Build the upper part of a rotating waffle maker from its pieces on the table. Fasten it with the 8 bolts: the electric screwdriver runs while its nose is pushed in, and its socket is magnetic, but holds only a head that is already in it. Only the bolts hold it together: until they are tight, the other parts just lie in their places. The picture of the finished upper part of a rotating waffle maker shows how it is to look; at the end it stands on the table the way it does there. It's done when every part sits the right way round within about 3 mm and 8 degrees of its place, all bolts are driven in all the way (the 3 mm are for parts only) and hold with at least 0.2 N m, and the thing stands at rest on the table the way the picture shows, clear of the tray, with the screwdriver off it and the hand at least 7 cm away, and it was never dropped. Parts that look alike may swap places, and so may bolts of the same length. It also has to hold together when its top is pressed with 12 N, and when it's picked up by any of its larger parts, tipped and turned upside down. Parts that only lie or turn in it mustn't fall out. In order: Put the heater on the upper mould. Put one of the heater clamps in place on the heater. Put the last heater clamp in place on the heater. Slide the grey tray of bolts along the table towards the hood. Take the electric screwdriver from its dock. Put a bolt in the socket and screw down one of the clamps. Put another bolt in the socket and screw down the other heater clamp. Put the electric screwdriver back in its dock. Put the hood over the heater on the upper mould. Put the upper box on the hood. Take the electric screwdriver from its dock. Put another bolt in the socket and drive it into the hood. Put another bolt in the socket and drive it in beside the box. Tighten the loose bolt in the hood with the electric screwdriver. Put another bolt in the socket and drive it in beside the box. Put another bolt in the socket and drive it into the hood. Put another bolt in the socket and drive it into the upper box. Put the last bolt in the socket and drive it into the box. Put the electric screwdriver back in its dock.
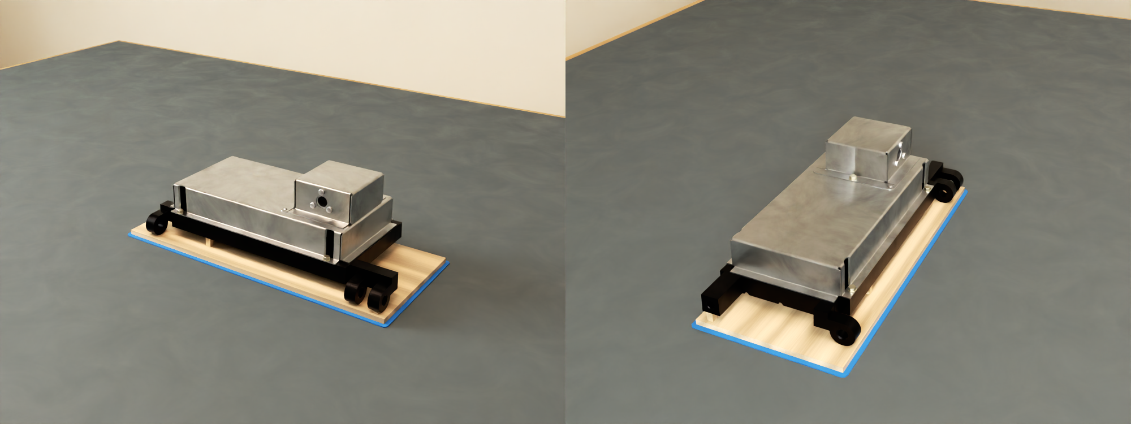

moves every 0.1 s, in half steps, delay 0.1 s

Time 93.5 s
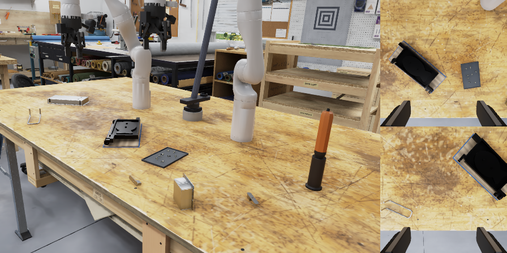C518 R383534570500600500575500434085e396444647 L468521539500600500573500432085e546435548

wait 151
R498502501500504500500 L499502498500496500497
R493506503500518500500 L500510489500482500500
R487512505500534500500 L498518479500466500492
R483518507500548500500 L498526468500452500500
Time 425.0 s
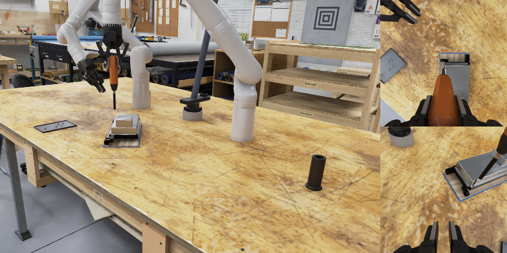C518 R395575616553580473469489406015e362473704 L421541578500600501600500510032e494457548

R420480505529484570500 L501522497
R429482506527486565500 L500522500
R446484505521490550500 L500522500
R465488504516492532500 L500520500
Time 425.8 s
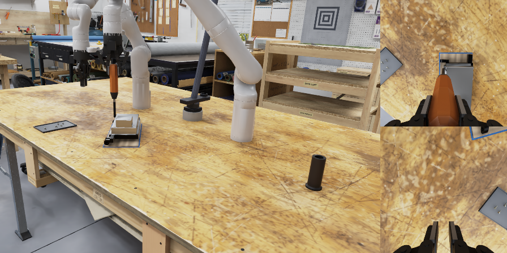C518 R376570617500600500486500401015e392443677 L421549578500600501600500510032e493457547

hold
hold
hold
hold
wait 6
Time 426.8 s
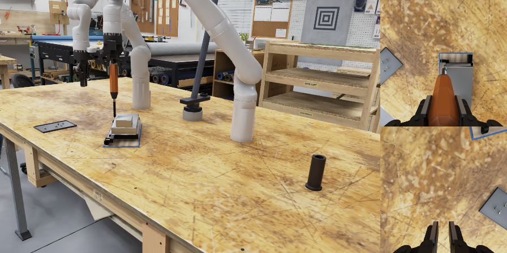C518 R376570617500600500486500401015e392443677 L421549578500600501600500510032e493457547

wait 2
L503498501
L504500500
L504500500
L502502499
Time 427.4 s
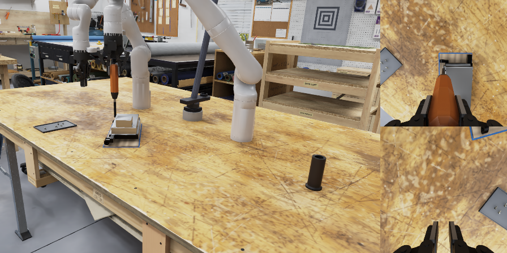C518 R376570617501600500486500401015e392443677 L422549578500600501600500510032e493457547

L502502499
L502504499
L500504500
L500504500
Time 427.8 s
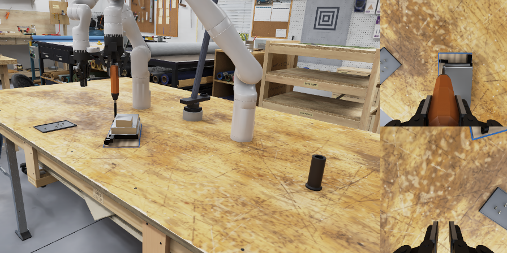C518 R376570617501600500486500401015e392443677 L422550578500600501600500510032e493457547

L500504500
L500506500
L500504500
L500498500
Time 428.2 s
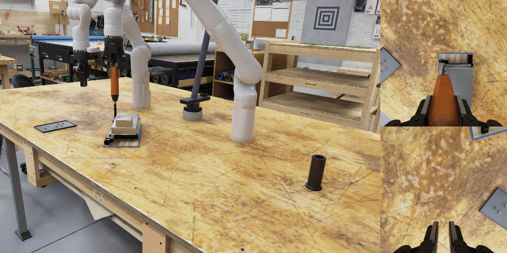C518 R376570617500600500486500401015e392443677 L422551578500600501600500510032e493457546

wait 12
L502500499
L504502500
hold
hold
L500500500
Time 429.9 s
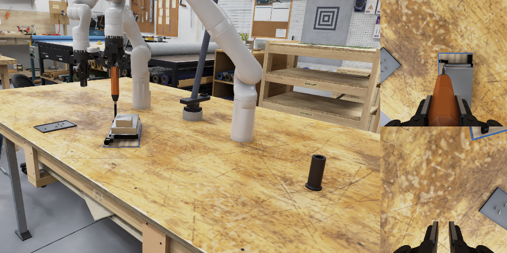C518 R376570617500600500486500401015e392443677 L422551578499600501599501510032e494457546

L498500501
hold
hold
hold
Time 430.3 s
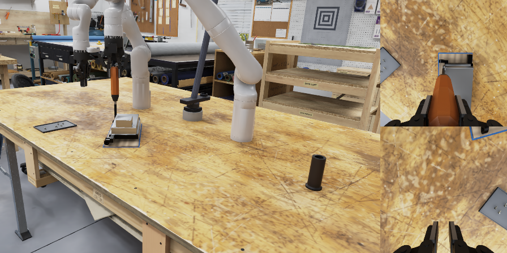C518 R376570617500600500486500401015e392443677 L422551578500600501600500510032e493457547

hold
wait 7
L500504500
L500506500
L500508500
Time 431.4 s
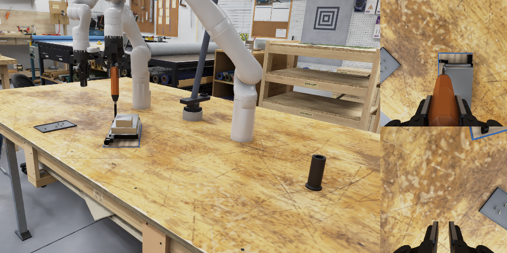C518 R376570617500600500486500401015e392443677 L422552578500600501600500510032e493457547

L500508500
L500508500
L500510500
hold
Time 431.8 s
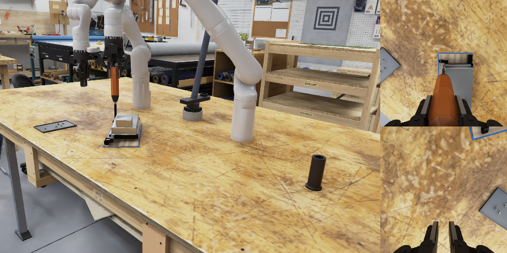C518 R376570617500600500486500401015e392443677 L422552578500600501600500510032e493457547

L500510500
L500510500
hold
L500510500
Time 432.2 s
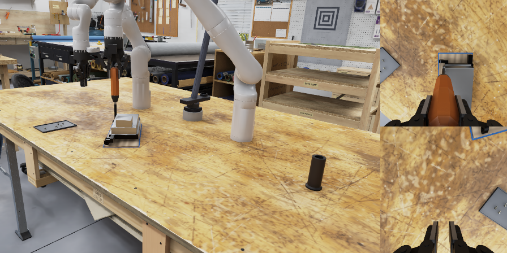C518 R376570617500600500486500401015e392443677 L422552578500600501600500510032e493458547

hold
hold
hold
hold
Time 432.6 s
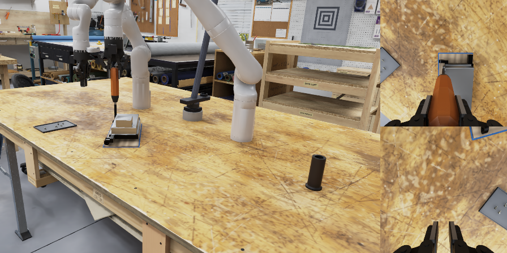C518 R376570617500600500486500401015e392443677 L422553578500600501599500510032e493458547

L500504500
L500496500
L502494499
hold
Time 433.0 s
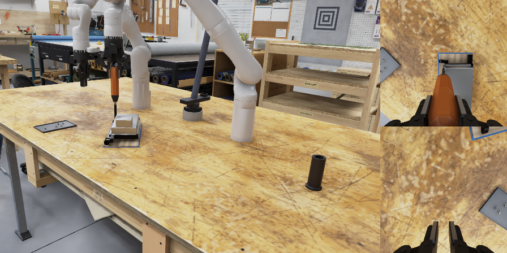C518 R376570617500600500486500401015e392443677 L422552578500600501600500510032e493458547

hold
hold
hold
hold
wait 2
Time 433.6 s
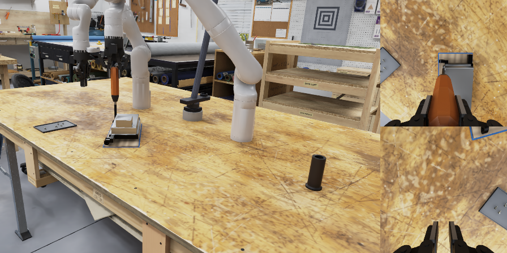C518 R376570617500600500486500401015e392443677 L422552578500600501600500510032e493457546

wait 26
R499500498500504500485 L500496500
R496504491500518500500 L498488501
R494506481500532500500 L498476501
R491508473500544500500 L498460501
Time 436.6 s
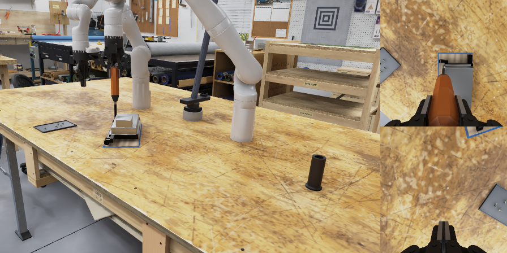C518 R376570616501600500477500403000e392443676 L422551578500600501600500510032e493457546

R490508472500552500500 L499450498
R490508470500554500500 L513436490
R490510470500554500500 L530426479
R487510469500554500500 L551430466
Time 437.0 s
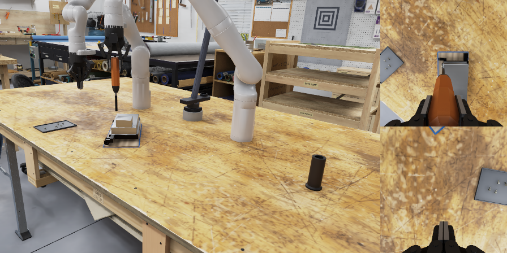C518 R374572609501600500443501418000e391444669 L424540577500600501600500510032e495455547

R489508468500554500500 L571446458
R491508467499554503500 L581464451
R491510467499554503500 L587474449
R489510468500554500500 L590484445
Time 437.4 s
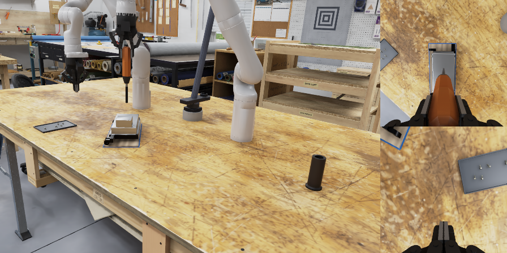C518 R372575601500600500412500452000e390445659 L442529566499600501600501510032e517443542

R489508468500554500500 L587484449
R490510470500556500500 L582486453
R491510467498556501500 L571488458
R489510468499556503500 L552492470
